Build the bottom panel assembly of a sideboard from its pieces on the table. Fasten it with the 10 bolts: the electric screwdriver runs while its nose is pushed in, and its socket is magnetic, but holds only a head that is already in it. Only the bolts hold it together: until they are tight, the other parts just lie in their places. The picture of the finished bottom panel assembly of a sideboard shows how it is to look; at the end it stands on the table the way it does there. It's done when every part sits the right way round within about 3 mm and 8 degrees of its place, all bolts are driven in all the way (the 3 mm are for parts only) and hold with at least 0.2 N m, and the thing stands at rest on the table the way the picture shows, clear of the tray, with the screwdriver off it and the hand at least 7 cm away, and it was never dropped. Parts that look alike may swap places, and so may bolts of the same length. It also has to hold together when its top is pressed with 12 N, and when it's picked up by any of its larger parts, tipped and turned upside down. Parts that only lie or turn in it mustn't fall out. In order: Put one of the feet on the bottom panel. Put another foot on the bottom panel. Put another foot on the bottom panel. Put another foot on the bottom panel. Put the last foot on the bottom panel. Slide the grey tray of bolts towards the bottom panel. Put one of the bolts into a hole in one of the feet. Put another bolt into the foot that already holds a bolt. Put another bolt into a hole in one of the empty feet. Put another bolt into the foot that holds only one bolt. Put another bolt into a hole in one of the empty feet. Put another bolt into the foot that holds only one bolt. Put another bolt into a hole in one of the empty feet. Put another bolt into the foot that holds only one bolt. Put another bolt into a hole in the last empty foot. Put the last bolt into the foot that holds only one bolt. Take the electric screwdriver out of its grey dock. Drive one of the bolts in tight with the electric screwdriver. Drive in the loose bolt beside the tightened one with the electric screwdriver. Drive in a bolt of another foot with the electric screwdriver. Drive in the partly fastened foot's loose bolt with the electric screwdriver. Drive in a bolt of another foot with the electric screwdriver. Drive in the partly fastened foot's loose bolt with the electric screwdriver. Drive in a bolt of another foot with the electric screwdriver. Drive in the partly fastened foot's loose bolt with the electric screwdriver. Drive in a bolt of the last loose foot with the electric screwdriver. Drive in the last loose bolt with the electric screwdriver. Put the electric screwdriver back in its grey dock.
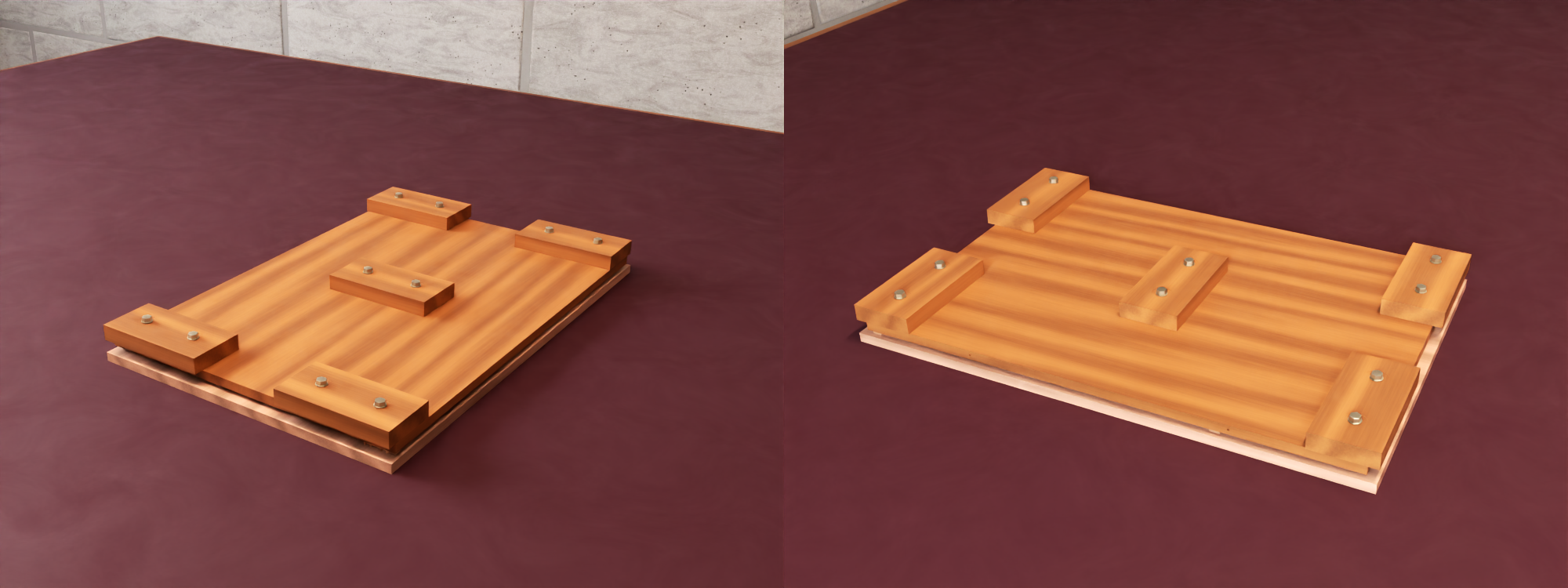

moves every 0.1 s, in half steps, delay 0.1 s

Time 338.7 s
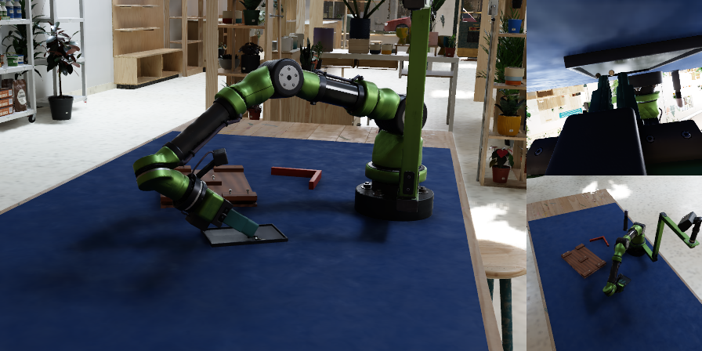C514 R498607573576555535459500591011e509537593

hold
hold
R500500500
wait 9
R500498500
R500482500
R501462504500502503500
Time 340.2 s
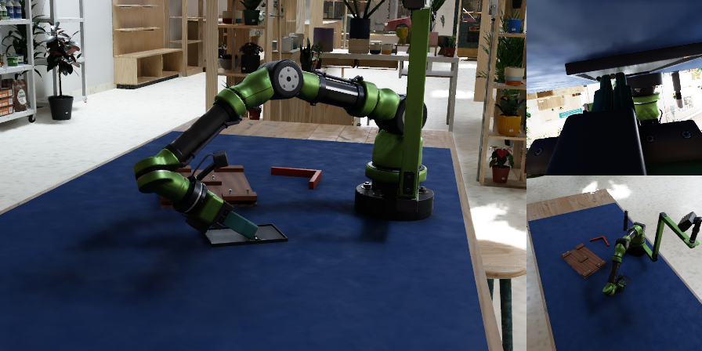C514 R498607573576555535459500591006e509537593

R498452528497512510500
R492450555494526519500
R487458575493536527500e528394571
R486468586492540530500
R486474594496542532500
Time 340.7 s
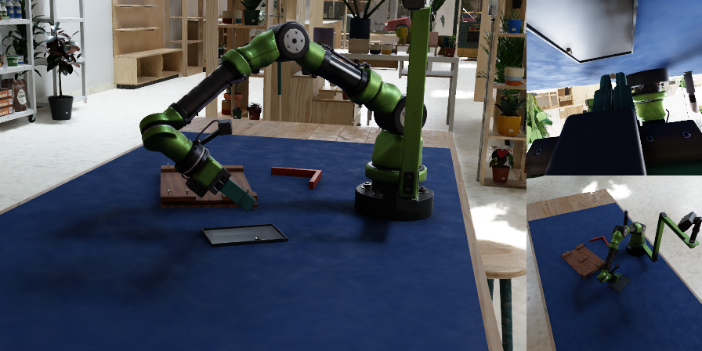C514 R496595586571569515479500598006e515511609

R485476596499542533500
R483476596502542533500
R479478598504544534500
R478484600507544534500
R477488602512542533500
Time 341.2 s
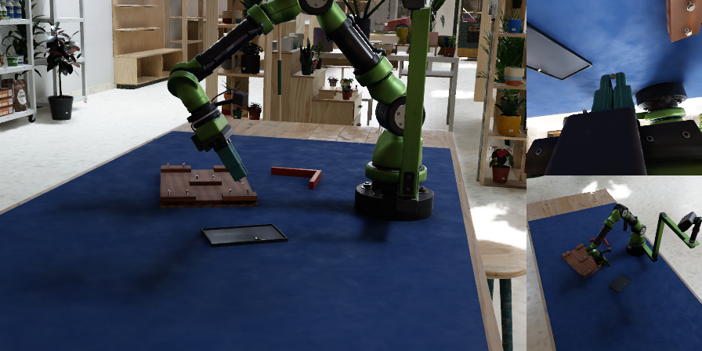C514 R490588613546588490521500598006e530494624

R478492604515542531500
R481494604515544531500
R481496607519544530500
R481498607523544528500
R482500609524544527500
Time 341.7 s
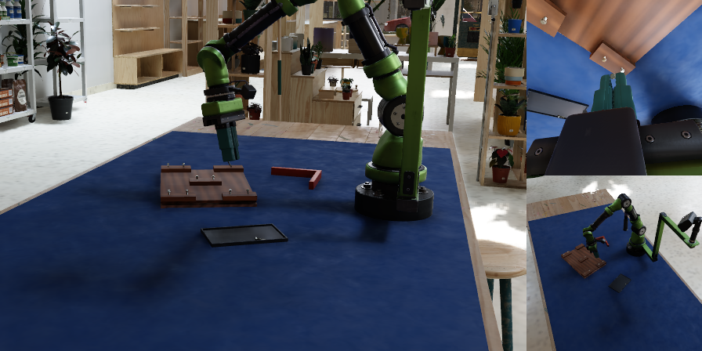C514 R484587642513599491560500580006e540487631

R485502609526544526500
R486506611528544522500
R487510613528544519500
R488514614532544517500
R488516614535542514500
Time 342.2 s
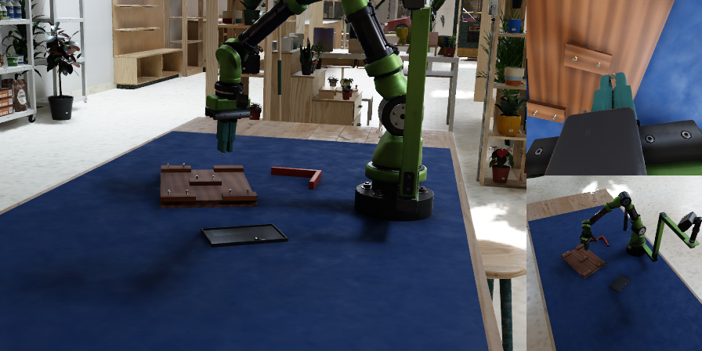C514 R479588673492598515588500547006e539488632

R489518609533540511500
R494518598530538508500
R497524564522526504500
R497530530511512502500
R497520510506504501500
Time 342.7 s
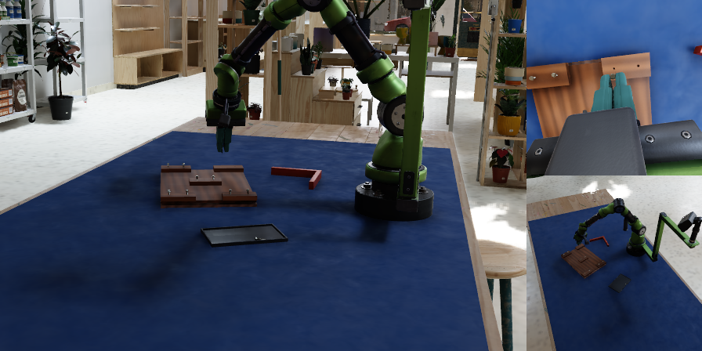C514 R477594697493590542599500517006e526496631

R498508501
hold
hold
hold
R500500500
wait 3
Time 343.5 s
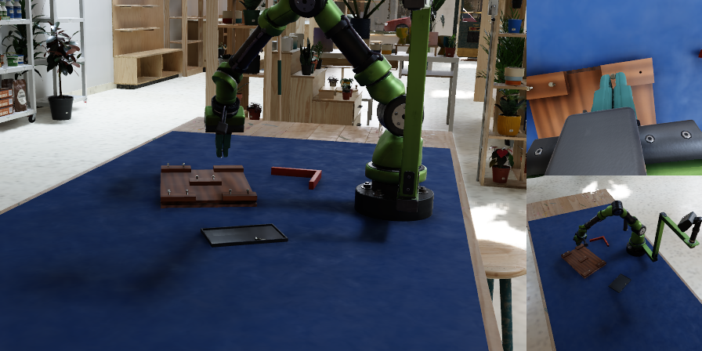C514 R476596698493590544599500516006e525497630

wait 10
R500504500
R500516497
R499526496
R498524497
R499518498
R500514500
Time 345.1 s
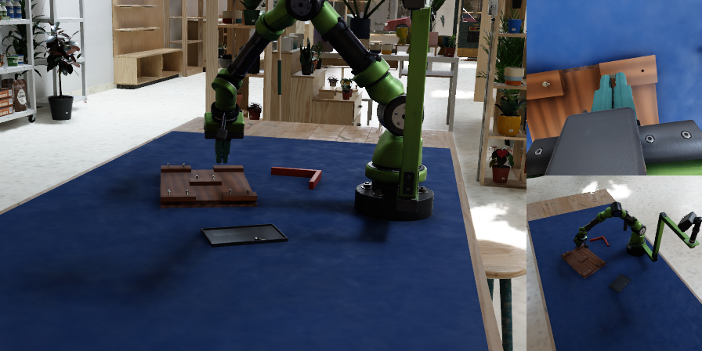C514 R476601697493590544599500516006e523500630

R500510500
R500506500
hold
hold
hold
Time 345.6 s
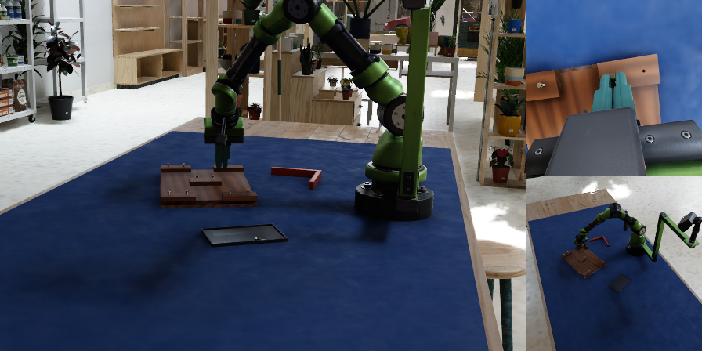C514 R476603697493590543599500516006e522500630

Re497502492
R500500500500500500514
R500500500500500500512
hold
hold
hold
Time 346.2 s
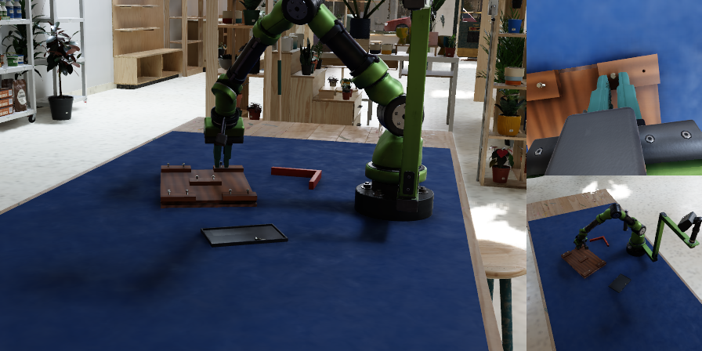C514 R476603697493590543599500516020e521501630

hold
hold
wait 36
R500496500
R502482499
R503464493500498500512
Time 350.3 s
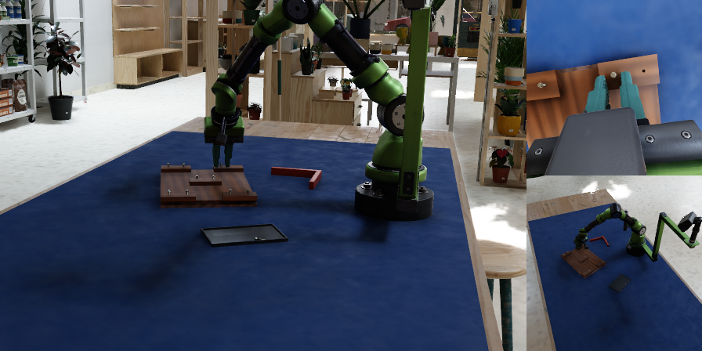C514 R476602697493590543599500516018e522500630

R504456465496488498500
R508458433492478499500
R510466414492470499500
R511476406490468497500
R513482402491466494500
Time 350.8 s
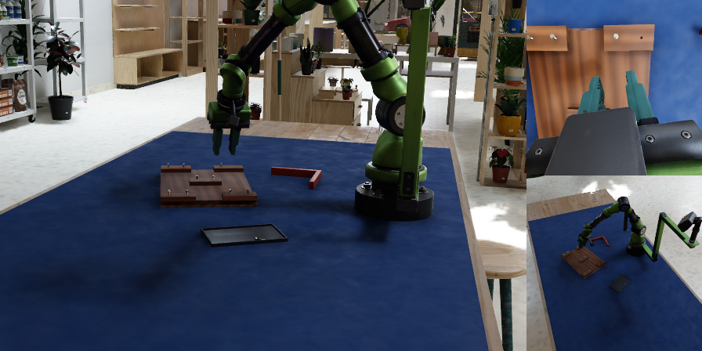C514 R479591679486592535593500537030e538489625

R517484400491466494500
R516486398491466494500
R516488398491466494500
R514490396491468494500
R516494398491468494500
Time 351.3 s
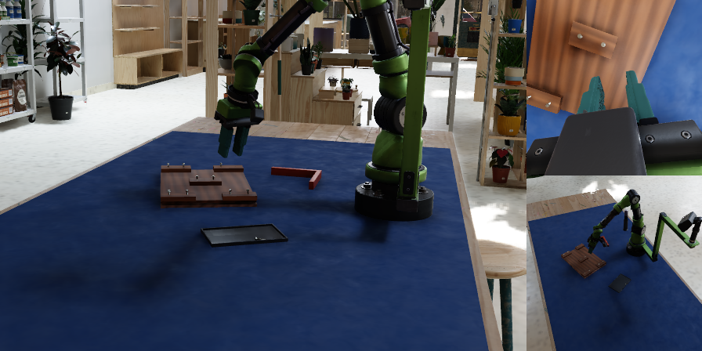C514 R484587651481596523576500565030e553482624

R515496401493466493500
R513498402493466493500
R515504404493466490500
R515506404493466490500
R515508401494468492500
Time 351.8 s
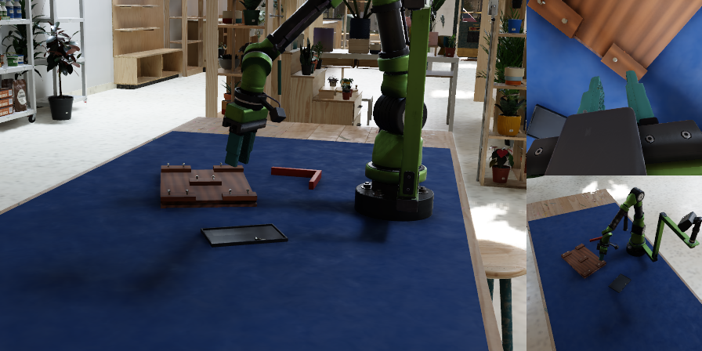C514 R489587623483598511551499586030e558481622

R515508401494468492500
R516510402496466491500
R515514404496466491500
R516520402496466491500
R516524402496466491500
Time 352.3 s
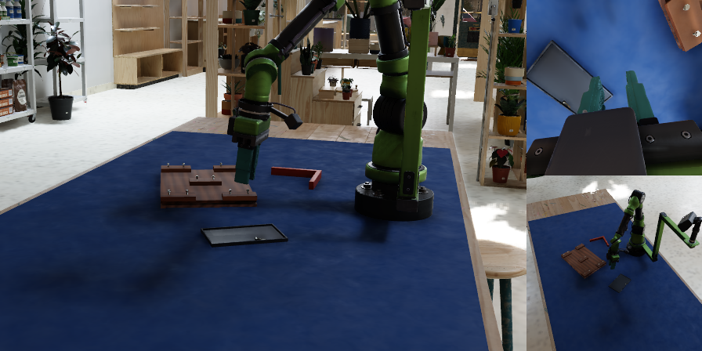C514 R494591596489599503521499598030e555483616

R518526401497468490500
R519526403497468490500
R519526406499468491500
R516526415500470493500
R512528445500480493500
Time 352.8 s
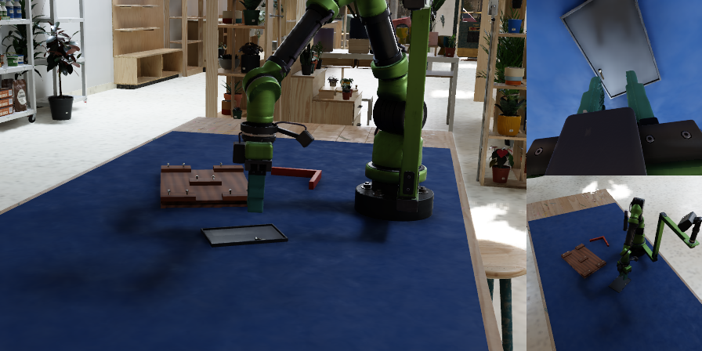C514 R499597572498600500493499600030e548487607

R506528474499490496500
R500518490
R500504497498498501500
R500500500
hold
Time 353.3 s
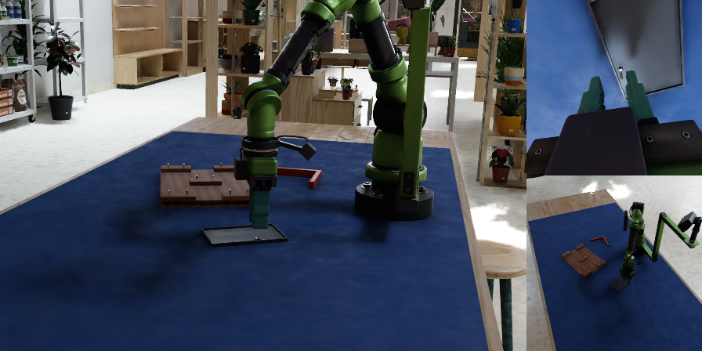C514 R501602566500600500485500599030e544491602

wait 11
R500502500500500500470
R500512503
R498522504
R497524502
R498520501
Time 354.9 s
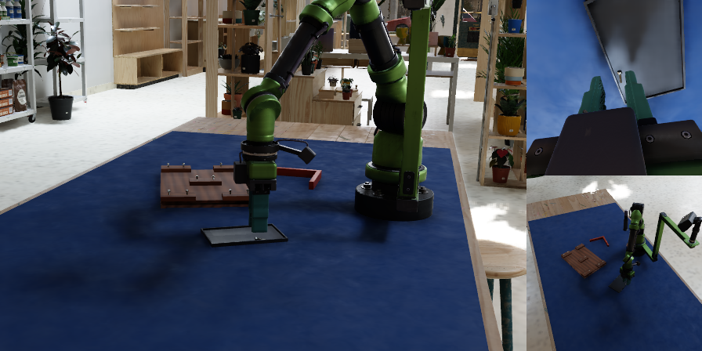C514 R500605567500600500485500599021e543492601

R498516501
R500510500
R500504500
hold
hold
